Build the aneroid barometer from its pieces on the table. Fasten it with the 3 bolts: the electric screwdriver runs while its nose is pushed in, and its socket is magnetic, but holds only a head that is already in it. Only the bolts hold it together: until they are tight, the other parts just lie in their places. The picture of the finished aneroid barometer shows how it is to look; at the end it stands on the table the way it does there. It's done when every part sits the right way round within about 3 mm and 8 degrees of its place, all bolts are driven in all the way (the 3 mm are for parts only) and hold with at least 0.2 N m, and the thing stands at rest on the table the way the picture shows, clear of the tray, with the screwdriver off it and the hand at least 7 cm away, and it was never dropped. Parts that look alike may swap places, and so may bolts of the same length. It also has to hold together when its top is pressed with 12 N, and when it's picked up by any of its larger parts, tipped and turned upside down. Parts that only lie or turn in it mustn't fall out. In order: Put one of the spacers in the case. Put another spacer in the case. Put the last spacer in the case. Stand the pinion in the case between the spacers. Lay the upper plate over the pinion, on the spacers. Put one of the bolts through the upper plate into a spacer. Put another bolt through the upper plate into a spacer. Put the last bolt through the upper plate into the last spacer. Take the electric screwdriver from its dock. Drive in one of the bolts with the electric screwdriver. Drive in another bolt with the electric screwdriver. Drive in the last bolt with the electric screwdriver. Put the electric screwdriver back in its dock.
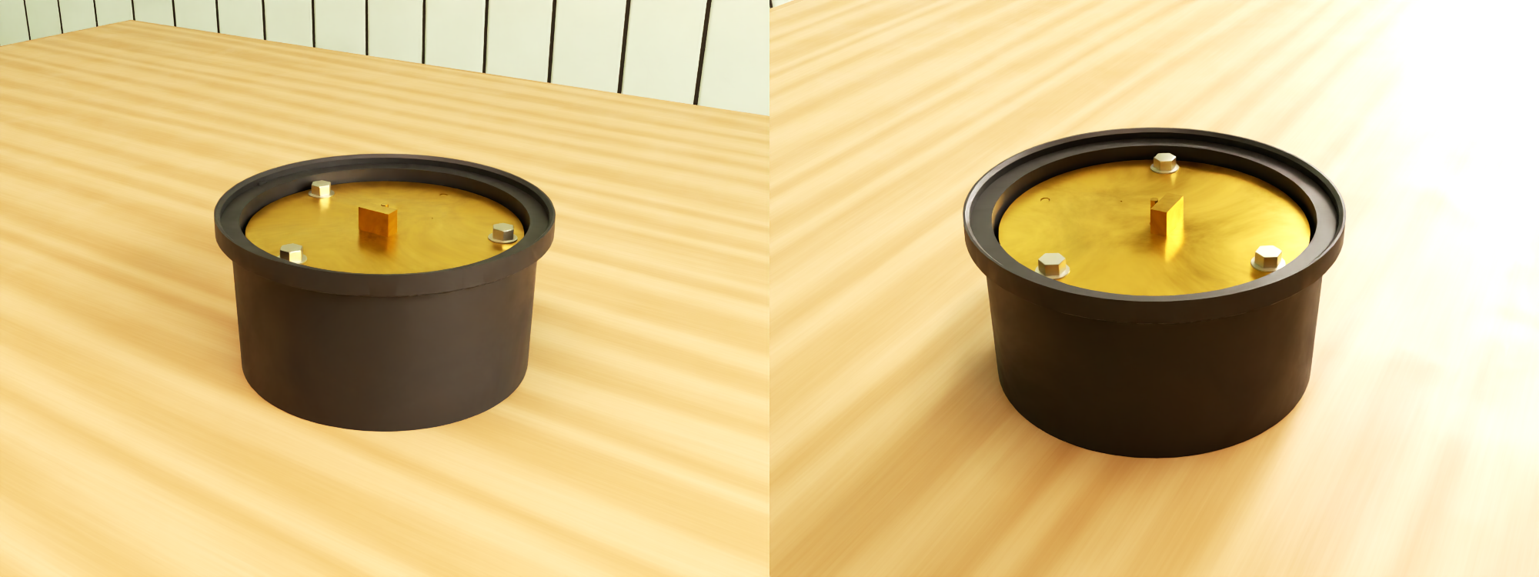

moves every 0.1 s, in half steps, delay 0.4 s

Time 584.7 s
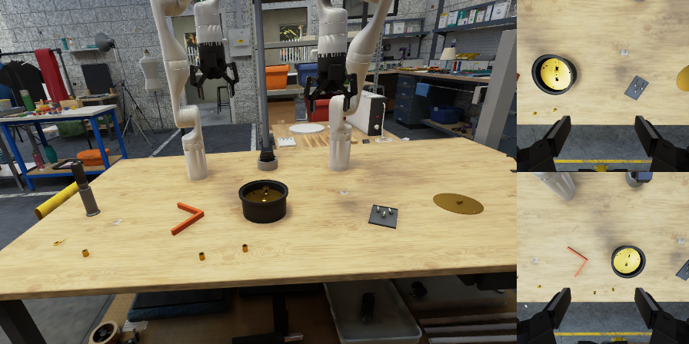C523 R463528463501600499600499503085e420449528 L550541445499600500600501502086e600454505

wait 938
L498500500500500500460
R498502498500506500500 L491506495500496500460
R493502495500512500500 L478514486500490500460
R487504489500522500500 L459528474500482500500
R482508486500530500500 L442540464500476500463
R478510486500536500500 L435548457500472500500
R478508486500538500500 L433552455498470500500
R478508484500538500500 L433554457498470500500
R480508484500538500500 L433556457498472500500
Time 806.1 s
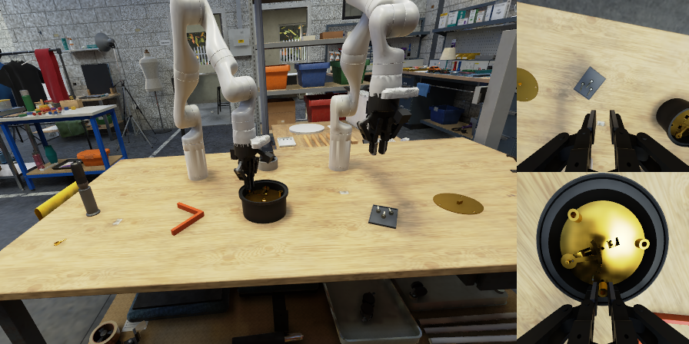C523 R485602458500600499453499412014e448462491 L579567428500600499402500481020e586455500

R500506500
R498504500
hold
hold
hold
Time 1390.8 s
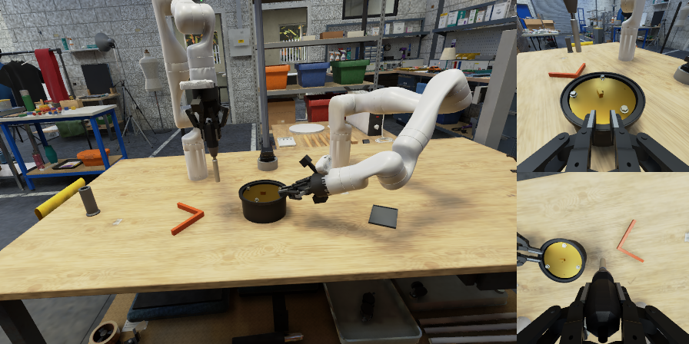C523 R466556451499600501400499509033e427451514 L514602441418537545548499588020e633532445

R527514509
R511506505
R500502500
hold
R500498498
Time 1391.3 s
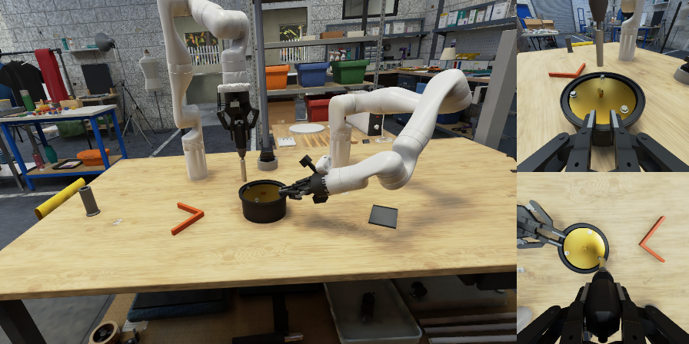C523 R485560458499600501400499497033e433452510 L514602441418537545548499588020e633532445

hold
hold
hold
hold
R500498500500500502500
hold
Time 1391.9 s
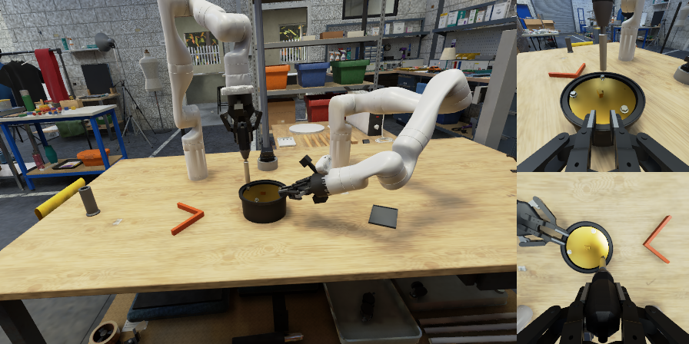C523 R486561458500600501400500497033e433452510 L514602441418537545548499588020e633532445

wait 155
R500500500
R500506500
R500510500
R500510500
R500508500
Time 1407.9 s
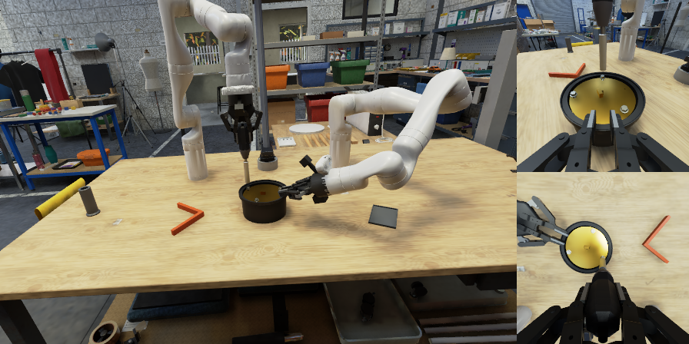C523 R486561458499600501400499497033e433452509 L514602441418537544548499588020e634532445

R500508500
R500508500
R500508500
R498508500
R500508500
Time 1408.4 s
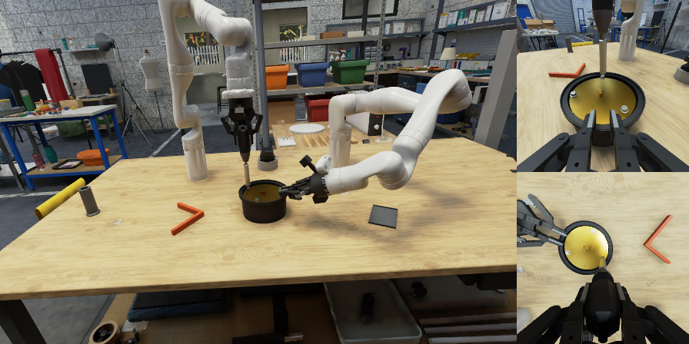C523 R486564458499600501400499497033e434453508 L514602441418537544548499588020e634532445

R498510502
R500512502
R500512502
R500512500500500500500
R500512502
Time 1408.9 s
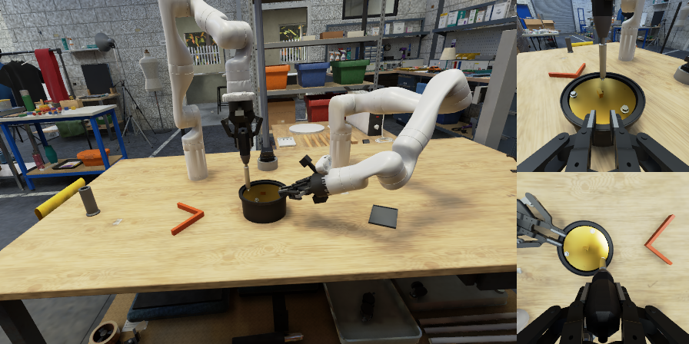C523 R486566458499600501400499497033e434453508 L514602441418537544548499588020e633532445

R498508500
R498512500
R498512500
R500512500
R500514500
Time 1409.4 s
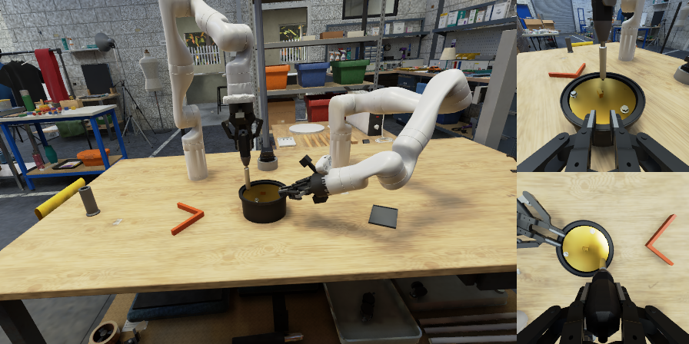C523 R486567458499600500400499497033e434453508 L514602441418537545548499588020e633532445

hold
R498514500
R498514502
R498516502
hold
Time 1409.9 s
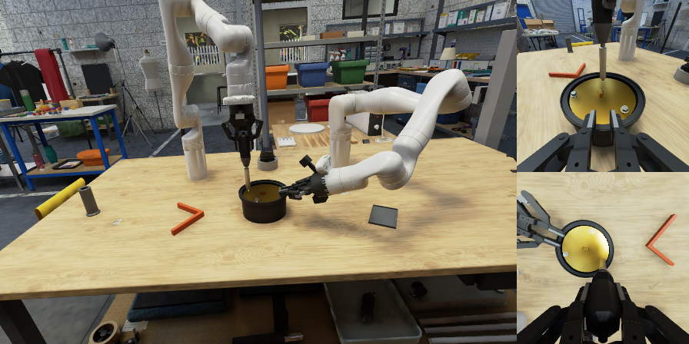C523 R486568458499600500400499497033e435453507 L514602441418537545548499588020e633532445

hold
hold
R500516500
hold
R498516500
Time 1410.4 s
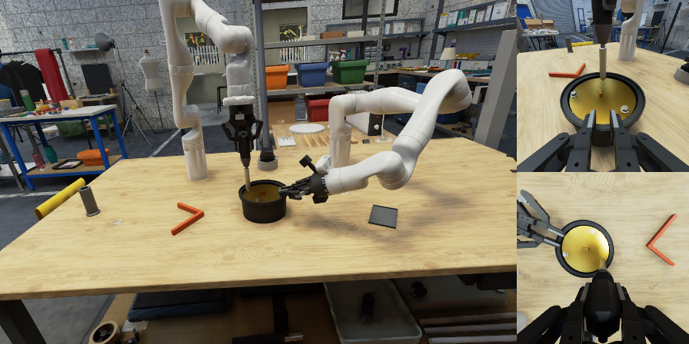C523 R486568458499600500400499497033e435453507 L514602441418537545548499588020e633532445

R498516502
hold
hold
R500516500
hold
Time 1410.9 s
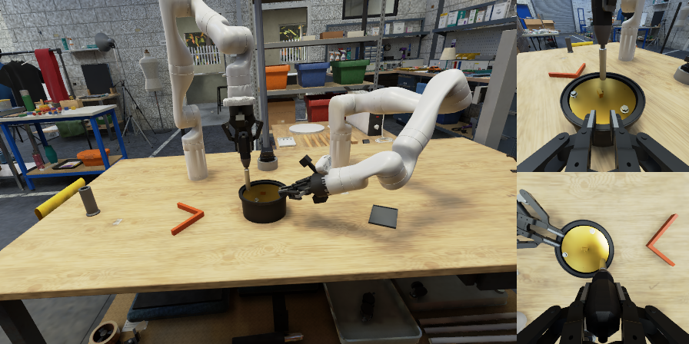C523 R486569458499600500400499497033e435453507 L514602441418537545548499588020e633532445

R498516500
R498516502
hold
R500516500
R498516500
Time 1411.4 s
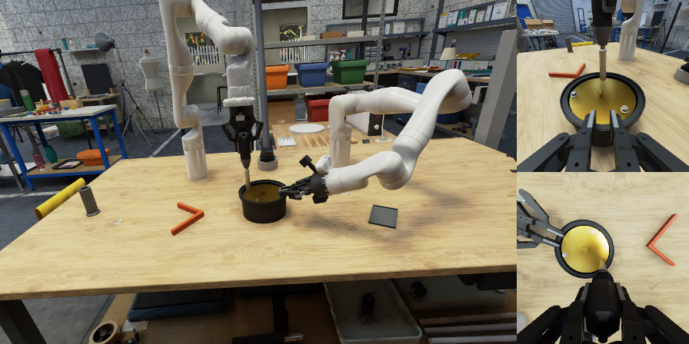C523 R486569458499600501400499497033e435453507 L514602441418537545548499588020e633532445

hold
hold
R500518500
hold
hold
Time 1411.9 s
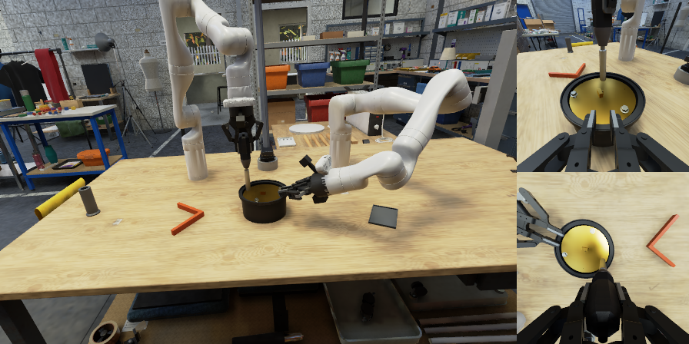C523 R486569458499600500400499497033e435453507 L514602441418537545548499588020e633532445

hold
L502512500
hold
hold
hold
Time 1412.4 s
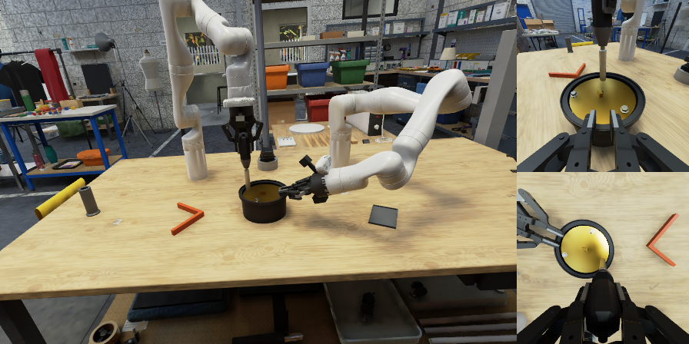C523 R486569458499600501400499497033e435453507 L514602441418537545548499588020e633532445

hold
hold
hold
hold
hold
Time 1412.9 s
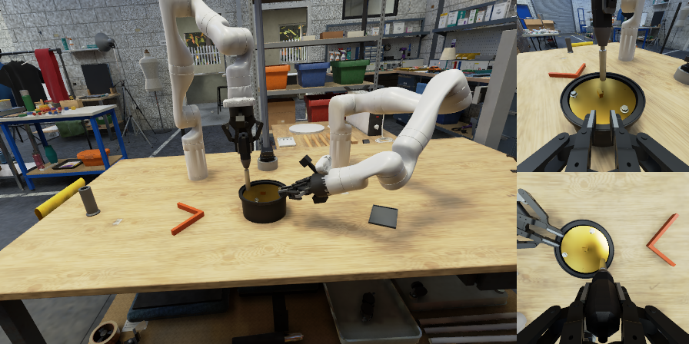C523 R486569458499600501400499497033e435453507 L514602441418537545548499588020e633532445

hold
hold
hold
hold
hold
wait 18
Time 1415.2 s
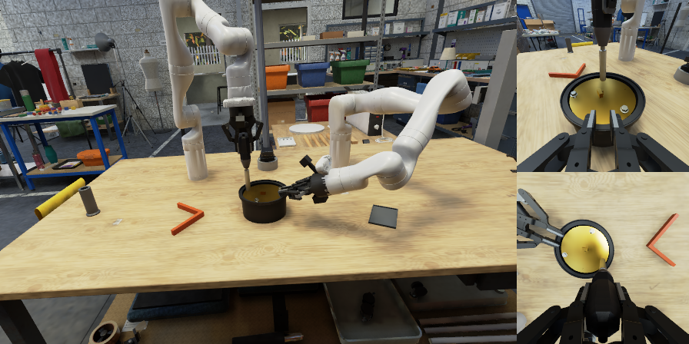C523 R486569458499600501400499497033e435453507 L514602441418537545548499588020e633532445

hold
hold
hold
hold
hold
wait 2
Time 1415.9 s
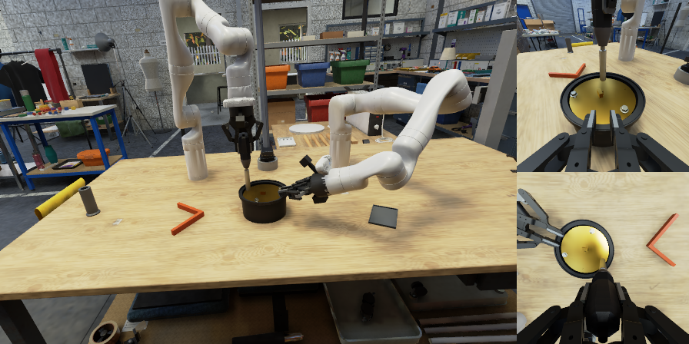C523 R486569458499600501400499497033e435453507 L514602441418537545548499588020e633532445

hold
hold
hold
hold
hold
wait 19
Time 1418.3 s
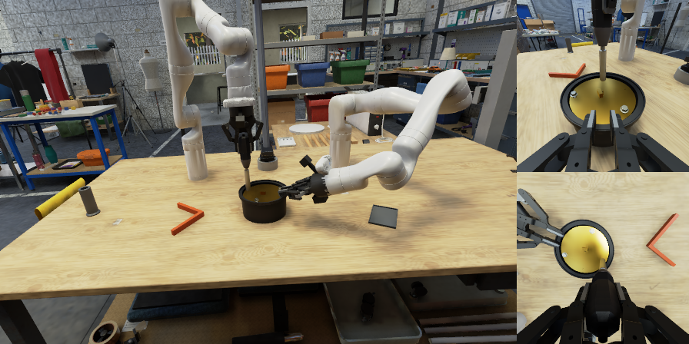C523 R486569458499600501400499497033e435453507 L514602441418537545548499588020e633532445

hold
hold
hold
hold
hold
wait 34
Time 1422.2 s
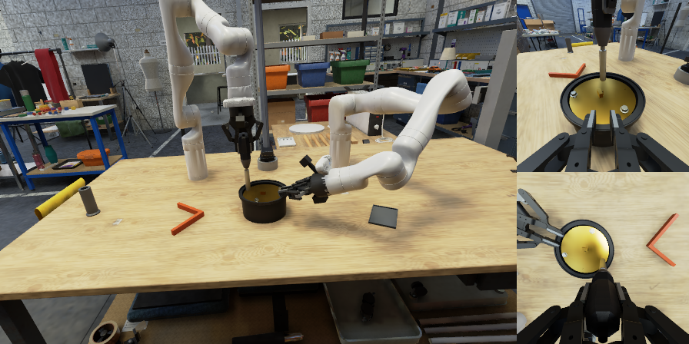C523 R486569458499600500400499497033e435453507 L514602441418537545548499588020e634532445

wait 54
R498516502
R498512502
R498504502
R500494500
R500484502
R500482502
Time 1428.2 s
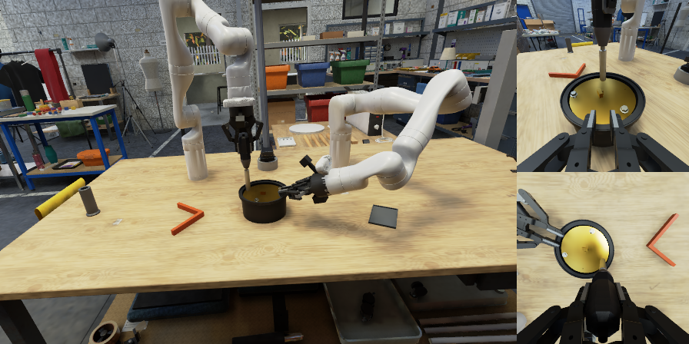C523 R486569458499600500400499497033e435453507 L514602441418537545548499588020e634532445

R500476502
R500482500
hold
hold
hold
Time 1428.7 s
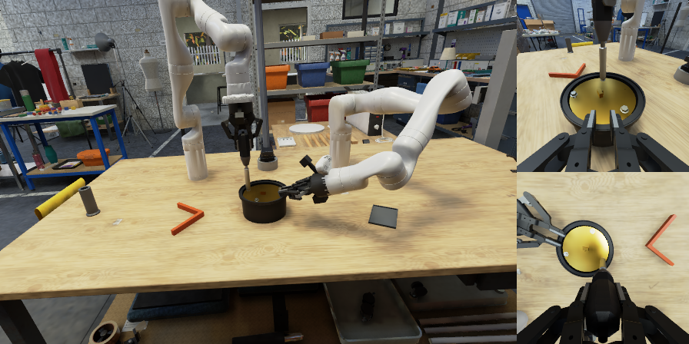C523 R486566458499600500400499497033e434453508 L514602441418537545548499588020e634532445

L500510500
hold
hold
hold
hold
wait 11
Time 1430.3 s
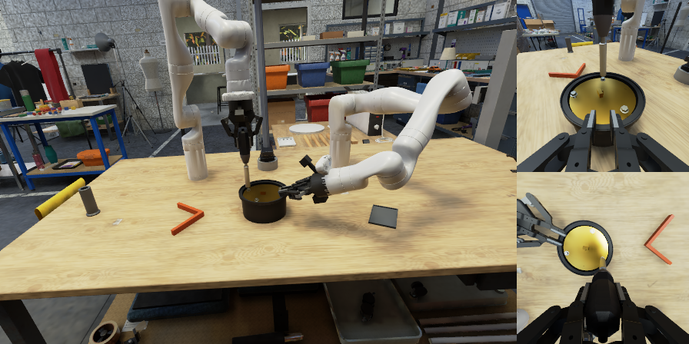C523 R486565458499600500400499497033e434453509 L514602441418537544548499588020e634532445

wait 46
R500496500
R500492500
R502484496
R505478487
R511474469
R519476448
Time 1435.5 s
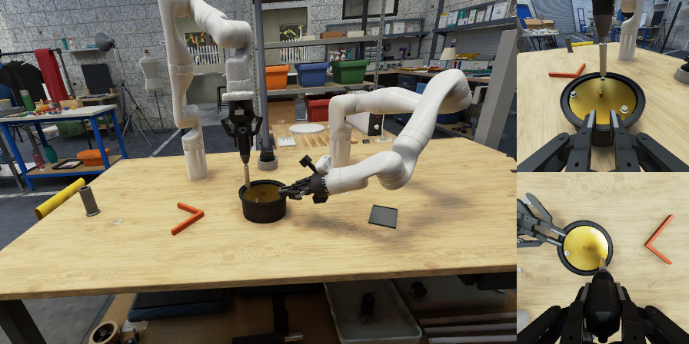C523 R486565458499600500400499497033e434453509 L514602441418537544548499588020e634532445

R527484431
R530494422
R525502431
R517508450
R509512473
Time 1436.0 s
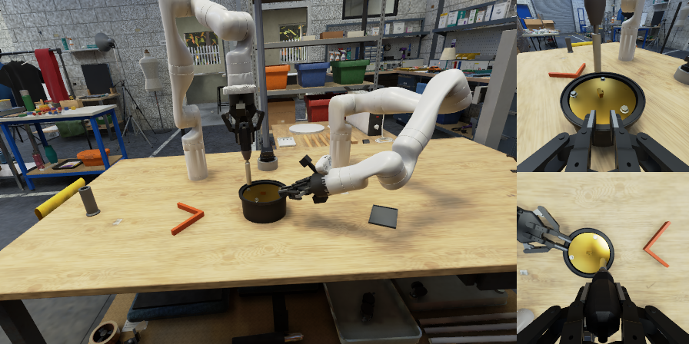C523 R489559450499600500400499497033e437455502 L514602441418537544548499588020e633532445

R505508489
R502502498
hold
hold
R500498500
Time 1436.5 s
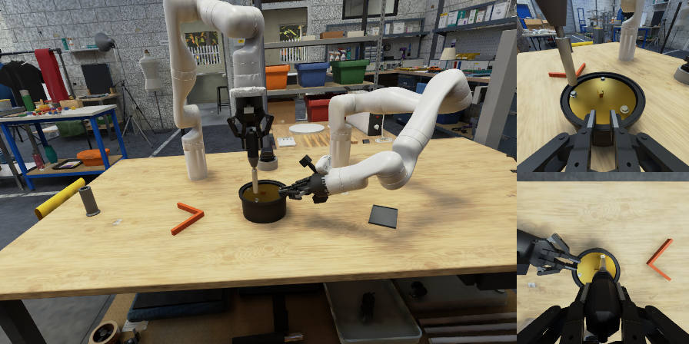C523 R494561437499600501400499497033e442460493 L514602441418537544548499588020e633532445

hold
hold
hold
hold
hold
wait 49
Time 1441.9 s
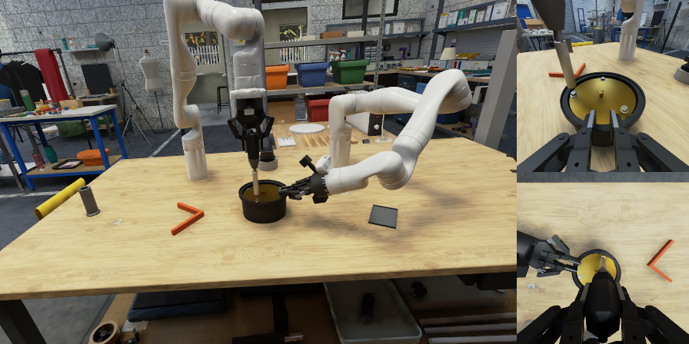C523 R494561437499600500400499497033e442459493 L514602441418537544548499588020e633532445

hold
hold
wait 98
R500502500
R498508500
R498512500
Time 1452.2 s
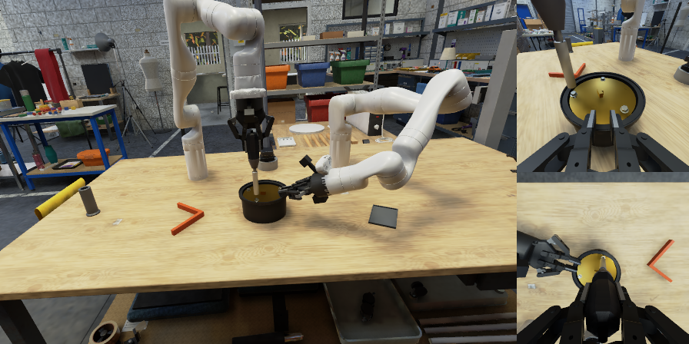C523 R494561437499600500400499497033e442459493 L514602441418537544548499588020e633532445

R500510500
R500508500
R500508500
R500508500
R500508500
R500508500
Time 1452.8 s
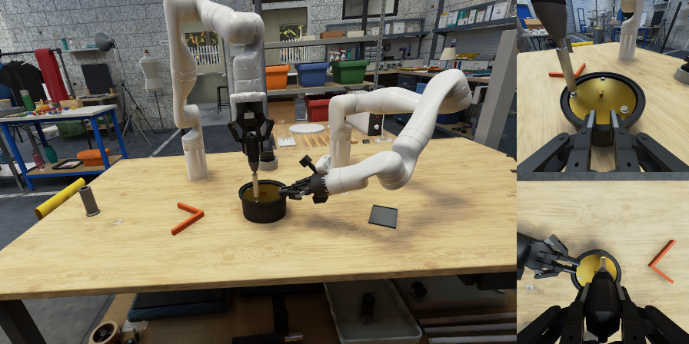C523 R494564437499600500400499497033e443460492 L514602441418537544548499588020e633532445

R500510500
R500514500
R498514500
R500512500
R498508500
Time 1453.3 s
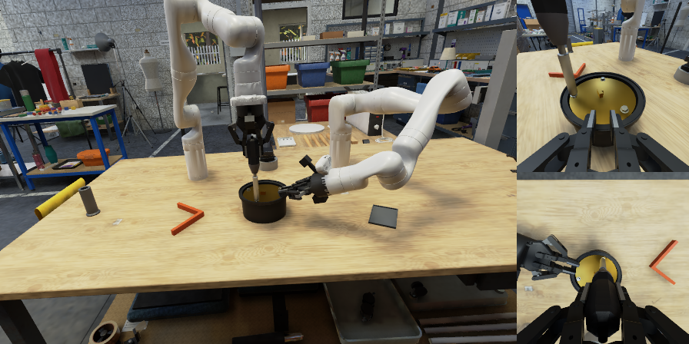C523 R494566437499600500400499497033e443460492 L514602441418537544548499588020e633532445

R500514500
R500514500
R500516502
R498516502
R500516502
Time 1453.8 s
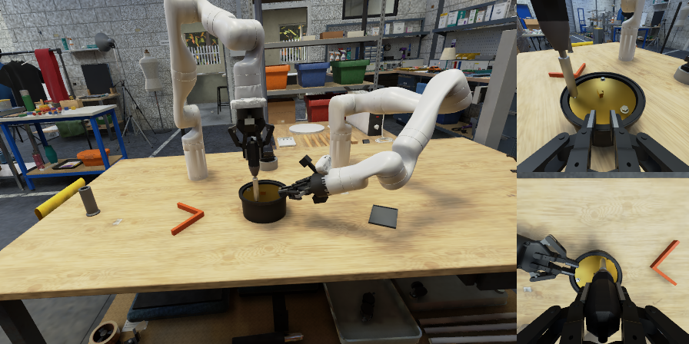C523 R494568436499600500400499497033e443460491 L514602441418537544548499588020e633532445

hold
R498518500
R498518500
R498518500
R498520500
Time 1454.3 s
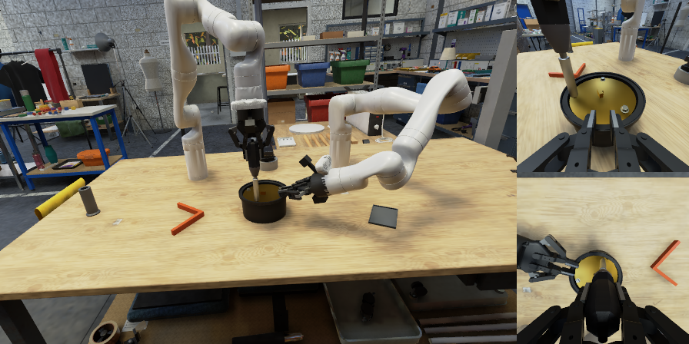C523 R494568436499600500400499497033e443461491 L514602441418537545548499588020e633532445

hold
hold
hold
hold
R498518502
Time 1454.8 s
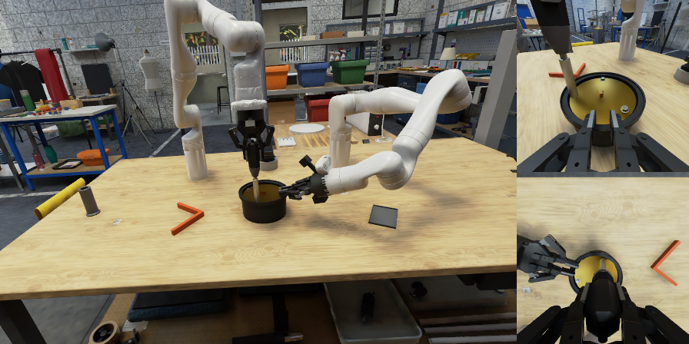C523 R494569436499600500400499497033e443461491 L514602441418537545548499588020e633532445

R498518500
R498518500
R498518500
hold
R498518500
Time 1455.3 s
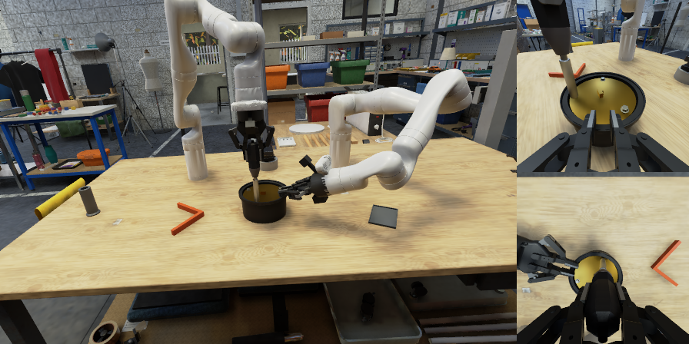C523 R494569437499600500400499497033e443461491 L514602441418537545548499588020e633532445

R498518500
hold
R498518500
hold
R498518500
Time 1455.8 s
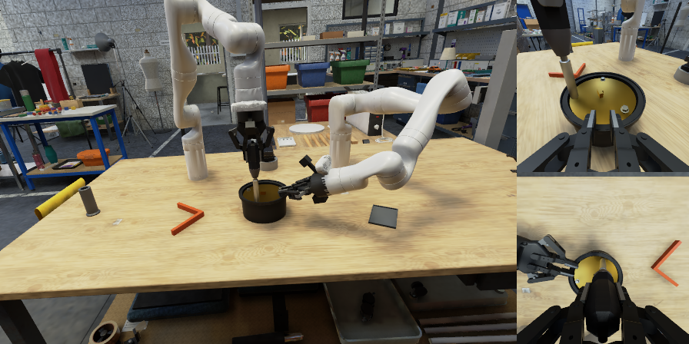C523 R494569436499600500400499497033e443461491 L514602441418537545548499588020e633532445

hold
L502512500
hold
R500520500
hold
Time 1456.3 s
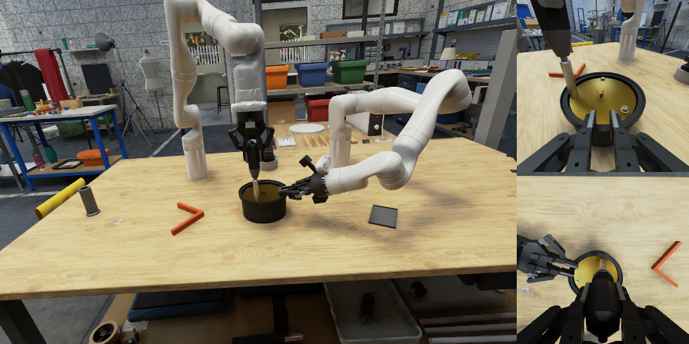C523 R494569436499600500400499497033e443461491 L514602441418537545548499588020e633532445

hold
hold
hold
hold
hold
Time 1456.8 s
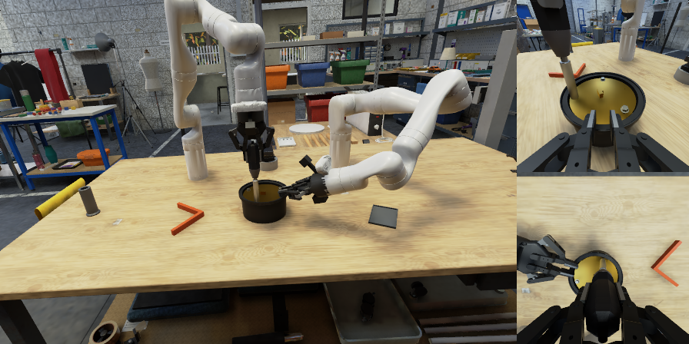C523 R494569436499600500400499497033e443461491 L514602441418537545548499588020e633532445

Re519502508
hold
hold
hold
hold
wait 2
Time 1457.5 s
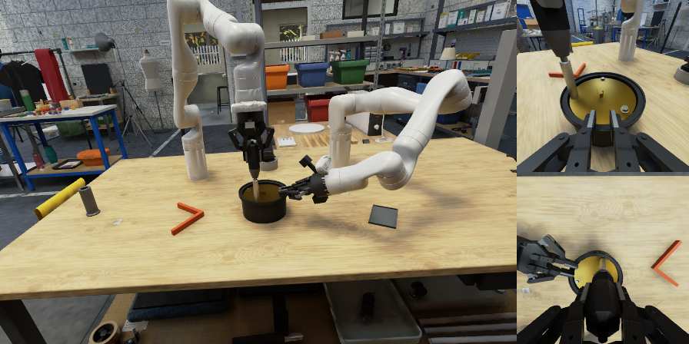C523 R494569436499600501400499497033e445461492 L514602441418537545548499588020e633532445

hold
hold
hold
hold
hold
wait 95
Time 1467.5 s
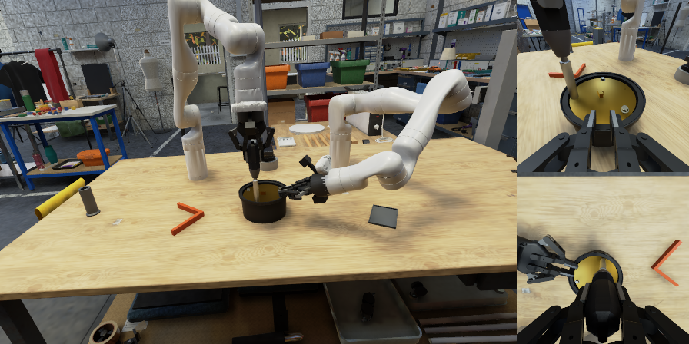C523 R494569436499600500400499497033e445461492 L514602441418537545548499588020e633532445

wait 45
R498518502
R498512502
R498504502
R498492500
R500484500
R500482500
R500478500
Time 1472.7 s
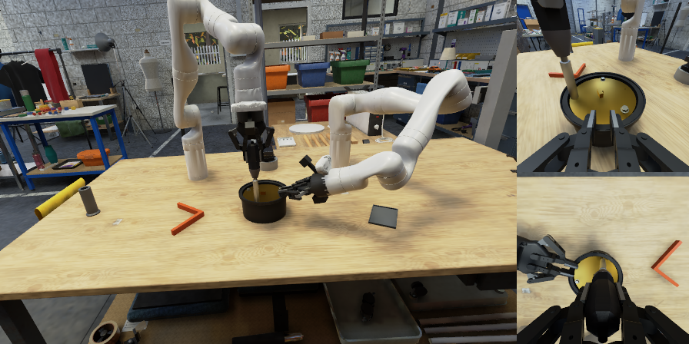C523 R494569436499600500400499497033e445460492 L514602441418537545548499588020e633532445

R500484500
hold
hold
hold
hold
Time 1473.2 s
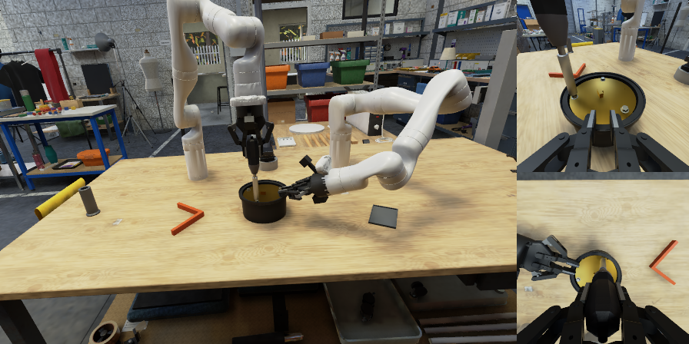C523 R493566437499600500400499497033e445460493 L514602441418537544548499588020e634532445

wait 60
R500496500
R500492500
R502486502
R509480507
R522474518
R544472535
R562476550
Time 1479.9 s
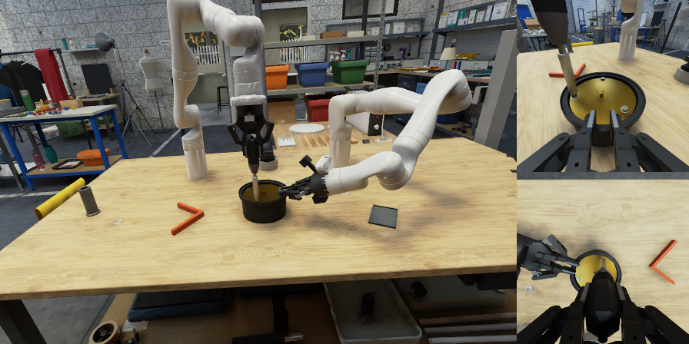C523 R493565437499600500400499497033e445460494 L514602441418537544548499588020e634532445

R571486559
R566496555
R553508545
R535512528
R516510514
